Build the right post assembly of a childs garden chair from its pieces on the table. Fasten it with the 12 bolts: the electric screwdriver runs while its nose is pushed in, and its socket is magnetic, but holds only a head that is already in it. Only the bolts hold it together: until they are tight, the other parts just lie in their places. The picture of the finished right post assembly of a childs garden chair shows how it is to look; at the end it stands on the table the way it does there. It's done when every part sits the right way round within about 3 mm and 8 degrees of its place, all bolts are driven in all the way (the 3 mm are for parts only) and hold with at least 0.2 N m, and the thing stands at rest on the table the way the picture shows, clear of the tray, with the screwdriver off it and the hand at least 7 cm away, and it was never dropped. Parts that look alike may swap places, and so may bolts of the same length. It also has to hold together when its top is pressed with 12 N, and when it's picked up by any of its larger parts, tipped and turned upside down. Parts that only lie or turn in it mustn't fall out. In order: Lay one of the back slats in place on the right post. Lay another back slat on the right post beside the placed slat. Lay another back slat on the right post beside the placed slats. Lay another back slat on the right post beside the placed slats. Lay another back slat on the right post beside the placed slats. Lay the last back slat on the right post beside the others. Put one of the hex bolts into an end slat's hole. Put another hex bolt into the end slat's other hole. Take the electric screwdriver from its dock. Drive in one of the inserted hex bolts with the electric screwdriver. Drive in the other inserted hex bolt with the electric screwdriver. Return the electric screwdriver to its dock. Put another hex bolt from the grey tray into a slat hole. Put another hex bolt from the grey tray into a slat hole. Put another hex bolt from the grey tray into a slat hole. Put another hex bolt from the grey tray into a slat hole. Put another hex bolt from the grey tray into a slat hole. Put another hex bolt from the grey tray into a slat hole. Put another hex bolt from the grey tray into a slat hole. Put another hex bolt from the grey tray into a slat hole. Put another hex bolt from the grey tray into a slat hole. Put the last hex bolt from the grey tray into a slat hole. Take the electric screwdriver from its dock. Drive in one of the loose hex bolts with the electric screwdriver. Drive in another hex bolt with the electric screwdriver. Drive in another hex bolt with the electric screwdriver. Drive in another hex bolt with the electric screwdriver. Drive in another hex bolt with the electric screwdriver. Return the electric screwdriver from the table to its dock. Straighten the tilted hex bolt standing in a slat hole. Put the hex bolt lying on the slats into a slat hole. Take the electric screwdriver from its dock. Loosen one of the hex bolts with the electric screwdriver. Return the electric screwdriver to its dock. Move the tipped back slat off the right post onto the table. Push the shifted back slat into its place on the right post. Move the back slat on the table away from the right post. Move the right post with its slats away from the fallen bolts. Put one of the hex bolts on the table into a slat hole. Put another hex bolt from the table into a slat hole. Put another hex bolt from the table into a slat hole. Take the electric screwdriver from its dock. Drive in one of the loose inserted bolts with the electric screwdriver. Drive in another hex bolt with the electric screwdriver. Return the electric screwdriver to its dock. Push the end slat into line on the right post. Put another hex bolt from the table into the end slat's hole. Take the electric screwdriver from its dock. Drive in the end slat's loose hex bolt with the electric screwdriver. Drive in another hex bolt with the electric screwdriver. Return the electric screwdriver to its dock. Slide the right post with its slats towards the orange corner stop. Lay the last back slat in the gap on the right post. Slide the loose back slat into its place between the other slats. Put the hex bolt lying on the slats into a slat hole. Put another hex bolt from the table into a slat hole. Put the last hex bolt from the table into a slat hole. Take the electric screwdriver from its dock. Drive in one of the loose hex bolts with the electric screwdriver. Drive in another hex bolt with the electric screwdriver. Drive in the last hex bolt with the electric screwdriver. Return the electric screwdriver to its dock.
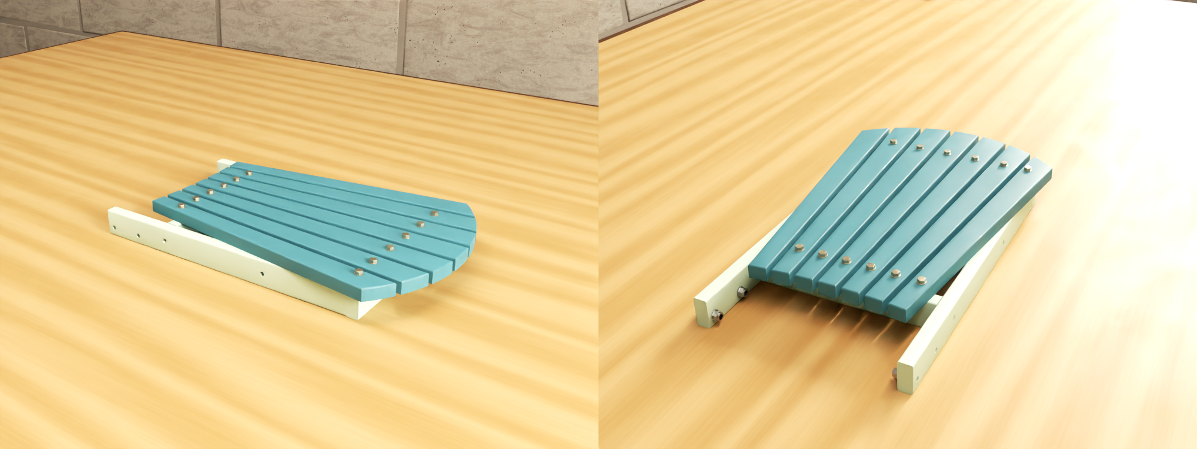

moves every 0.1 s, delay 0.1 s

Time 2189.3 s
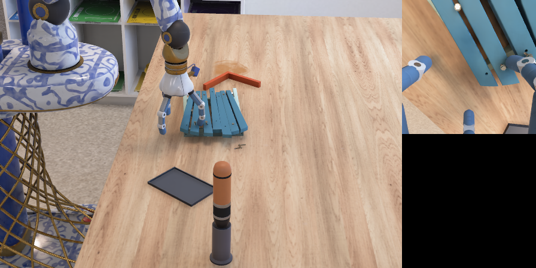C529 R484715658499600501545501411110t500437646i554531647m445531647e449583682

hold
hold
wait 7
R499500500
R498500500
R498500500
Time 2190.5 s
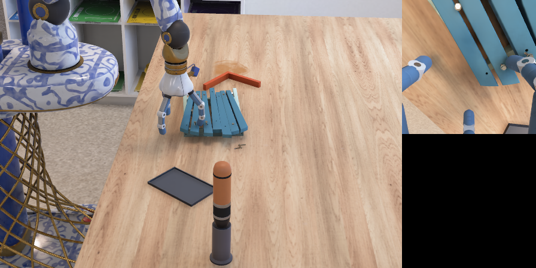C529 R484715658499600501545501411110t500437646i555531647m445531647e449583682

R498500501
hold
hold
hold
Ri499500500
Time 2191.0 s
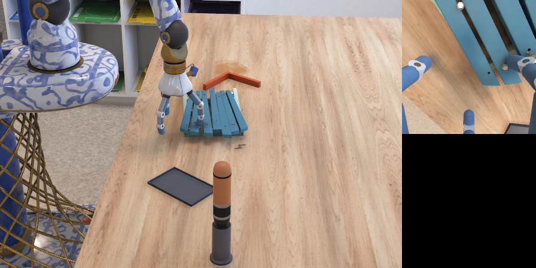C529 R483715658499600501545501411110t500437646i555532647m445531647e448583682

hold
hold
Ri499499500
hold
hold
